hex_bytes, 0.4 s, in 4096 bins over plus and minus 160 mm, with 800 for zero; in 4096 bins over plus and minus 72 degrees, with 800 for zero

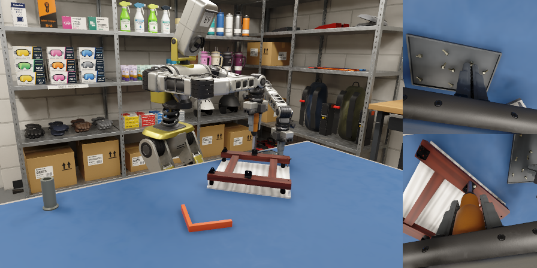R 243 328 1319, 1 100 0, 79 -1 61, 35. L 398 483 1424, 0 100 0, 45 0 -89, 2. Base. Camera 507, 0 26 96, 100 -1 0

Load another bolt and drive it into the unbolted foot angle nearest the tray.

800800800800800800FF57B97A86C28027FF59BFFF800800800
